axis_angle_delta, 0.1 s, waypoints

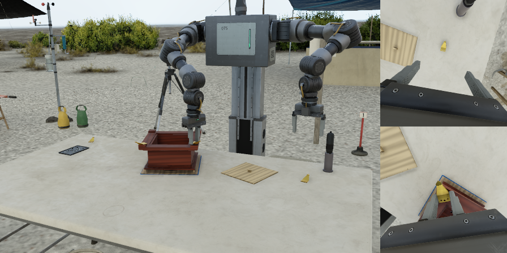R 556 -61 167, 0 0 -100, 90 -43 0, 28. L 461 440 238, 0 0 -100, 23 97 0, 110. Base. Camera 2134 657 698, -88 -41 -26, -42 91 -2

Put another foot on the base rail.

right position: 0.0 0.0 -0.4; rotation: 0.08 -0.30 -0.95 0.4; gripper: 0.0
left position: 0.0 0.0 0.0; rotation: 0.29 0.77 -0.56 0.1
